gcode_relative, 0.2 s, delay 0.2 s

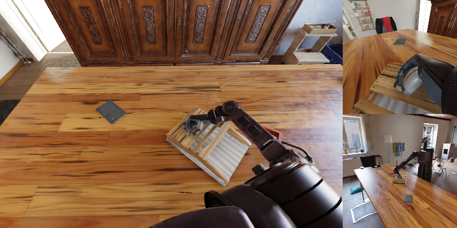R 388 -233 73, -29 65 -70, 91 41 0, 0, tips 15 32 90, 16 46 91, 6 37 57, -8 35 50, -17 33 45. Base. Head -24 53. Camera 116 -33 650, 55 -24 -80, -41 -91 0

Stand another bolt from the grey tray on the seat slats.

G91 G1 X0.0 Y0.0 Z0.0 A0.0 B0.0 C0.0 S4.9
M100 (middle) 0.0 -0.8 2.1
M100 (ring) 0.0 -0.6 2.3
M100 (little) -0.3 -0.4 2.3
